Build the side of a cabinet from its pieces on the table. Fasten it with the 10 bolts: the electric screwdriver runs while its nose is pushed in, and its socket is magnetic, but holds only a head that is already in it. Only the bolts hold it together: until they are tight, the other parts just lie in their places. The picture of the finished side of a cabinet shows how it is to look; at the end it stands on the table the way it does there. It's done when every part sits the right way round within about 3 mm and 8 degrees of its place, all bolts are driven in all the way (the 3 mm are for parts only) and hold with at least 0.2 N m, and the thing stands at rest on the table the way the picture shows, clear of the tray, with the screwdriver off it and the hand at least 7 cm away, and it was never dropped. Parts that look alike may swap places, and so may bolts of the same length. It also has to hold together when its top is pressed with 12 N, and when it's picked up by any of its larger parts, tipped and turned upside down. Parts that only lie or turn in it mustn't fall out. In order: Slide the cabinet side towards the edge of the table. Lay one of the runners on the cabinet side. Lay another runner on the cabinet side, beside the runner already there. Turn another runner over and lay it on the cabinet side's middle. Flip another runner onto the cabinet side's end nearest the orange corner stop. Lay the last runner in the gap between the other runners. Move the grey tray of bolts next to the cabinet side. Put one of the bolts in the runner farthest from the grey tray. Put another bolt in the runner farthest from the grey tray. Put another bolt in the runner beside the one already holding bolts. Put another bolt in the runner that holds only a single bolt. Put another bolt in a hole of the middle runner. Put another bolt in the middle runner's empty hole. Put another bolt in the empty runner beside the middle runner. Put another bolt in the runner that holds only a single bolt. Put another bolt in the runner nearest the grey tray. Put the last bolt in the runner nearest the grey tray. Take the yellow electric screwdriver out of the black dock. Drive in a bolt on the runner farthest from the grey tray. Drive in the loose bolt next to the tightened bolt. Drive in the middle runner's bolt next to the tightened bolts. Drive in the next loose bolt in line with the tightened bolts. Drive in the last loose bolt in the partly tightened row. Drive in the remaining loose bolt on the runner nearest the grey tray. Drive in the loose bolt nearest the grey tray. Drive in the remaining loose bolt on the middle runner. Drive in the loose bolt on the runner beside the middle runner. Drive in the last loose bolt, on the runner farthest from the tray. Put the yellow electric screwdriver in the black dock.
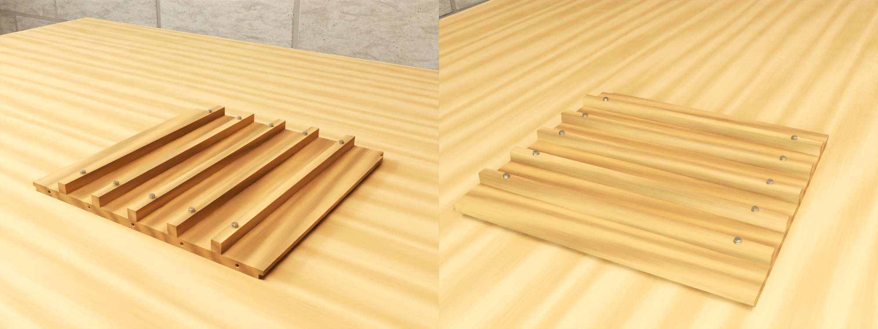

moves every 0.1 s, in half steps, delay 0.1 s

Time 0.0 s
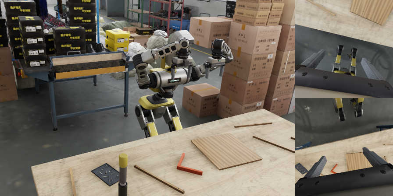C523 R559639657500600500587500549110e496617666 L618644687500600500413500451110e649622742

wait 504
R500498500 L500498500
R500490500 L500490500
R500478500e500478500 L500478500e500478500
R500466500e497460497 L500466500e503460500
R500456500e497450497 L500456500e504450502
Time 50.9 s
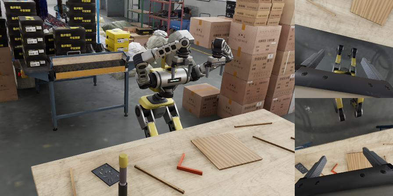C523 R559636657500600500587500549110e496615666 L618641687500600500413500451110e649620742

R500448500e499444499 L500448500e503446500
R500440500e499436499 L500438500e503438500
R500434500e497430494 L500434500e504430499
R500434500e496426490 L499434499e509426497
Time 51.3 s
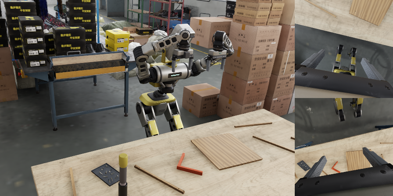C523 R559625657501600500587500549110e496604667 L618630687500600500413500451110e648609743

R500436500e493424484 L499436499e516426496
R500440500e491426479 L500442500e523428495
R501448501e492432472 L500448500e527434493
R501458499e491440467 L500458500e530442491
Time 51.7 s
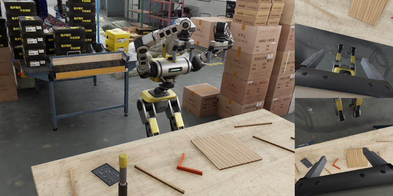C523 R559611657501600500587499549110e497591670 L618616687499600500413499451110e646596744

R501470499e489452466 L500470500e531454489
R500484500e489466469 L501484499e529468489
Re491480476 Le523482492
hold
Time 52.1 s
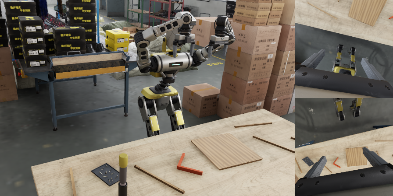C523 R559604657501600500587500549110e497584667 L618609687500600500413500451110e648588743

hold
hold
hold
R500498500
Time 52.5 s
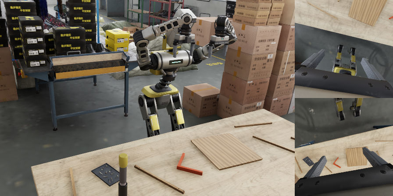C523 R559604657500600500587500549110e496582666 L618609687500600500413500451110e649587742

hold
B505500500
B516500500
B530500500
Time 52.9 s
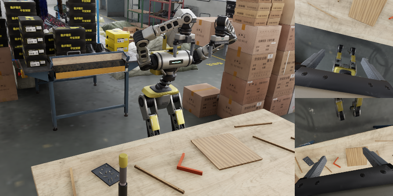C523 R560604657501600500587500549110e496582665 L618609686500600500413500451110e650587742

B543500500
B553500500
B558500500
B560500500
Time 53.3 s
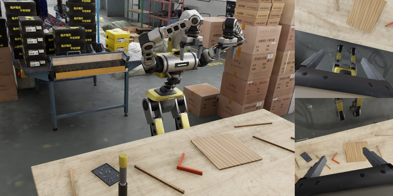C523 R570604639501600500587500549110e504582650 L628609668500600500413500451110e658587727

B558500500
B551500500
L499500501 B541500500
B529500500
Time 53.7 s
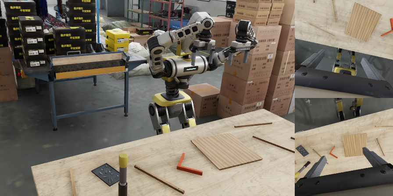C523 R582604617500600500587500549110e517582628 L640609647500600500413500451110e670587705

B516500500
hold
hold
hold
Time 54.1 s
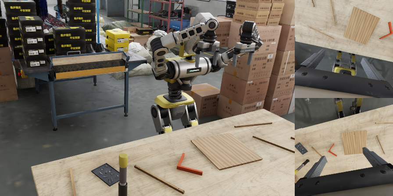C523 R585604612500600500587500549110e521582620 L643609642500600500413500451110e674587697

hold
hold
hold
hold
hold
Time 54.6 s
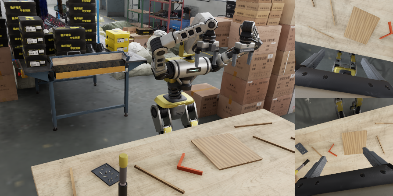C523 R584604612500600500587500549110e521582621 L643609642500600500413500451110e674587697

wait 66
L499502499500500503500
L492506494498500507500
L486510488498502513500
L479512484498502518500
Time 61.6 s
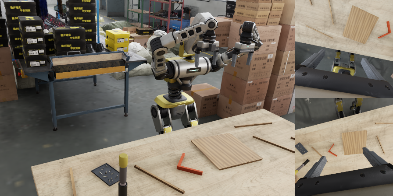C523 R584604612500600500587500549110e521582621 L641610641496600500413496452110e675588697

L472514480497500525500
L464516477496500534500
L457514472495498541500
L450510471496496545500
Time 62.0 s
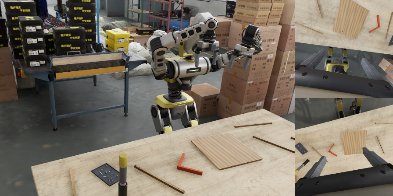C523 R584604612500600500587500549110e521582621 L635613636475597497415476452110e677592695

L444502471498492549500
L437492469500486555500
L431480472506482561500
L426466474514478564500
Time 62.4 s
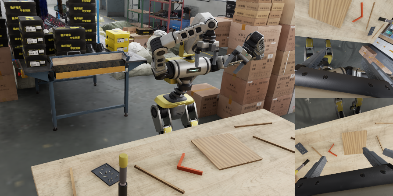C523 R584604612500600500587500549110e521582621 L620612629435576493440443444110e682604691

L426452477523474567500
L431438480530472571500
L442426480539470576500
L458416476551472579500
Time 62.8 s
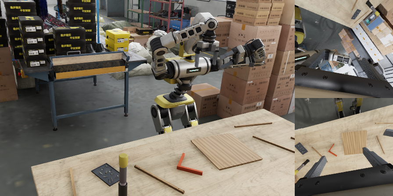C523 R584604612500600500587500549110e521582621 L606601625409541489480436425110e684610689

L475410471559476582500
L495410466565480585500
L518414461573484588500
L542424451580488589500
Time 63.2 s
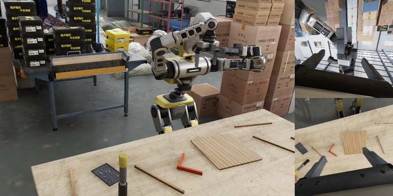C523 R584604612500600500587500549110e521582621 L602581618403488478524480405110e685620687

L561440442583494592500
L576460435587500594500e500566494
Re500500500 L585486430589504595500
L592514428589506595500
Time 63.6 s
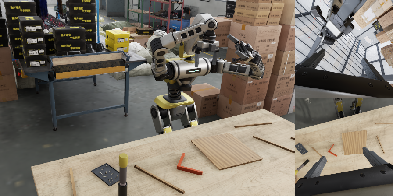C523 R584604612500600500587500549110e521583621 L616571605428449453513557419110e686632686

L592542431589510595500
L588574433589512595500
L576594438587510594500e494556506
L561618445587508588500
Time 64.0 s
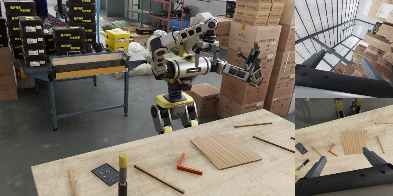C523 R584604612500600500587500549110e521582621 L636582590461453421453584473110e686645687

L542640449587506582500
L521666450590502571500
L502688453595496559500e492504491
L495702466598490544500e495482486
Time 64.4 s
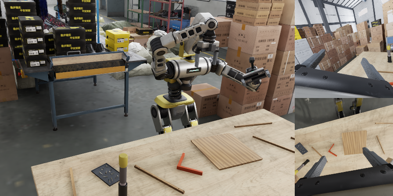C523 R584604612500600500587500549110e521582621 L643615578475497403412543521110e685653688

L500702486597484532500e495470480
L510692510593478522500e493466479
L521672533587474516500e495466480
L527648551582472510500e493468481
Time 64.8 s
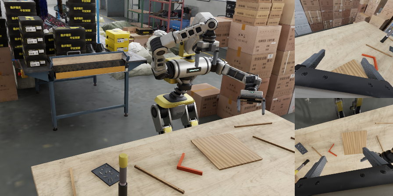C523 R584604612500600500587500549110e521582621 L644658577482558420403502524110e683648684

L533622563575470506500e492470483
L535596569566468503500e492470486
L540578570559468501500e495474489
L540560567552468500500
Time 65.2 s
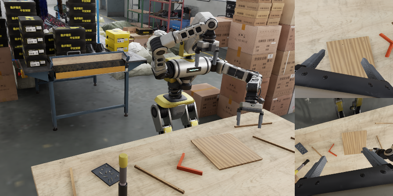C523 R584604612500600500587500549110e521582620 L652686593494593463401491494110e682641681

L538544563547468500500e496484493
L534532556538470499500
L530522549530474499500e499486499
Re499496499 L523516539524478499500
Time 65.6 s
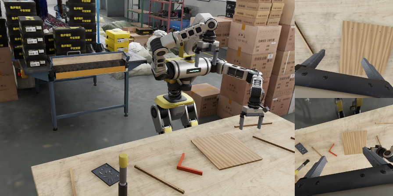C523 R584604612500600500587500549110e521583621 L659693605499599489404496472110e681639680

L515510527518484499500e499492499
L510508516511492500500
hold
hold
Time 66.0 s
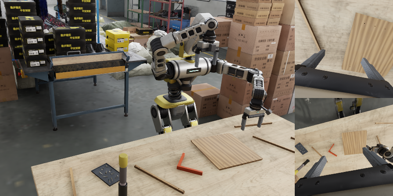C523 R584604612500600500587500549110e521583621 L663695610500600500407500462110e681637679

hold
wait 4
R503502500501500499500
R507504504503502497500
R513506507506502494500
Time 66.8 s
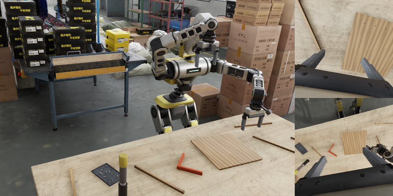C523 R585604612501600501587499549110e521583621 L662695610500600500407500462110e681637679

R521508510509504489500
R529512513513506485500e496504493
R534514518517508483500
R539514523522510482500
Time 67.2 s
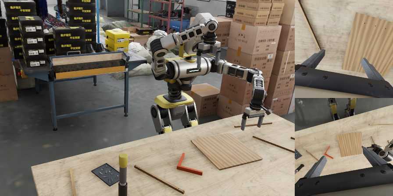C523 R589606615508599507588489546110e521584619 L662695610500600500407500462110e681637679

R545512526524514479500
R550508529529516478500e496514487
R556502535534520475500
R559496538542524474500
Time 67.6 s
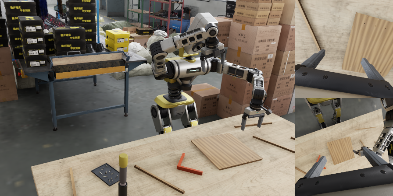C523 R599608620525594523589469533110e520587616 L662695610500600500407500462110e681637679

R559490538547526474500e493524484
R560482537553528477500
R560472534560532479500
R559462524567536480500e492528483
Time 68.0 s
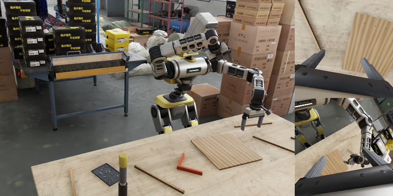C523 R612606629547575546585447500110e520592613 L662695610500600500407500462110e681637679

R556454512572538483500
R555448500578540486500
R553446483585542490500
R546448464589542495500e489534486
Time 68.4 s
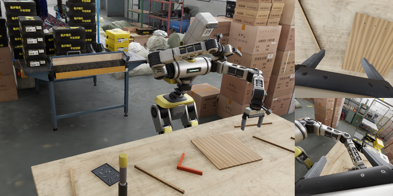C523 R625596632570538560570451448110e518599609 L662695610500600500407500462110e681637679

R541454444595542498500
R537466426598544501500
R530480407603544504500
R523502392606544506500
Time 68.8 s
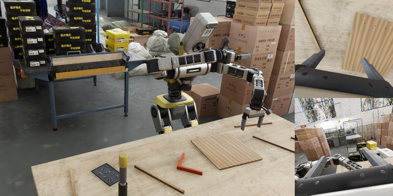C523 R634587621589497546546504411110e516607606 L662695610500600500407500462110e681637679

R514528381606544509500
R505554378607544511500
R497580381607544511500
R488604389604544514500
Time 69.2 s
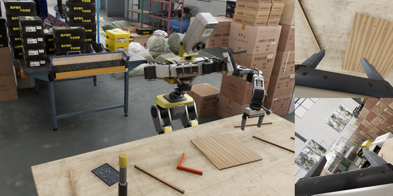C523 R637592595598483503515574434110e513615604 L662695610500600500407500462110e681637679

R482624409600544518500
R477636436593544522500e496526496
R474642461587542524500
R471642478583544526500
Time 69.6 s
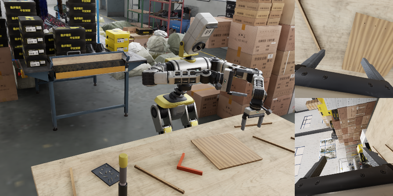C523 R634618576593508465493600504110e511622602 L662695610500600500407500462110e681637679

R464640485580548526500
R454636483583556523500
R441628479585564516500
R434614480580570512500
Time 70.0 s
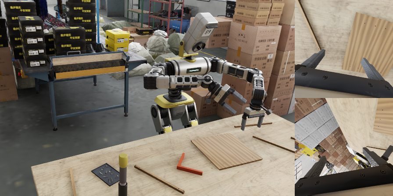C523 R624653571569556453494569573110e514628601 L663695610500600500407500462110e681637679

R432602487572572511500
R435588496565570510500
R438578502556566510500
R440568507549562511500
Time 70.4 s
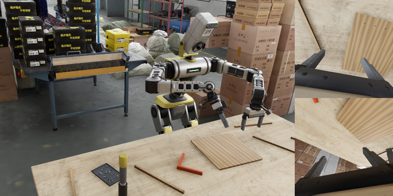C523 R611672569543581460531528591110e516631601 L663695610500600500407500462110e681637679

R445560514545558512500e507524499
R449550519541554514500
R454542522534550515500
R458534523529544513500
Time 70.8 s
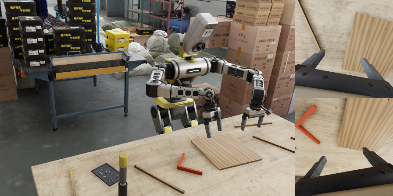C523 R598686571520595477568503573110e517636600 L662695610500600500407500462110e681637679

R463530522527538513500
R467524518521532513500
R476518518517526512500e503516500
R480512514514520509500 Le500496500
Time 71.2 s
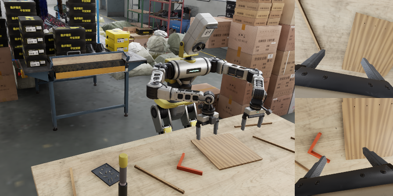C523 R590692576506600493587499550110e518638600 L662695610500600500407500462110e681637679

R486508511510514507500e501508501
R491504505504510504500
R497506503
L500500500
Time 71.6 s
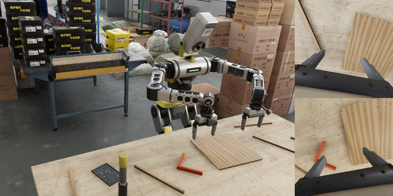C523 R587694579500600500592500539110e518640600 L662695610500600500407500462110e681636679

R499500501
hold
hold
hold
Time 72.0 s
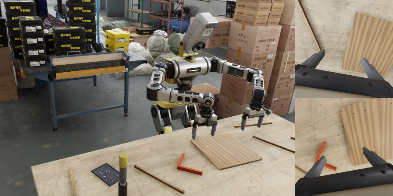C523 R587695579500600500592500538110e518640600 L662695610500600500407500462110e681637679

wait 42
R500504500500500500478 L500504500500498500478
R500512500 L500512500
R500526500501500501460 L500526500500500500460
R503546500501500501460 L501544499500500500460
R503558500500500500460 L501556499500500500460
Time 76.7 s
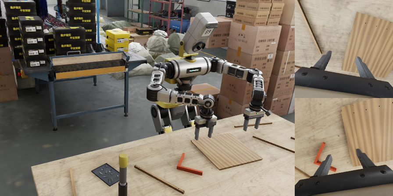C523 R587697579500600500592500538061e518642601 L662698610500600500408500462068e681638679

R501560501500500500461 L499560501500500500460
R500552500500500500479 L496556501500500500472
R500536500 L499540501
R500520500 L499522501
